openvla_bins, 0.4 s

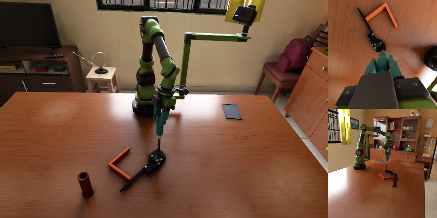R -17 42 877, -19 83 53, -55 -53 64, 37. Camera 797, 5 -79 -61

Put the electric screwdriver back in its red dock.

128 126 127 127 128 128 73
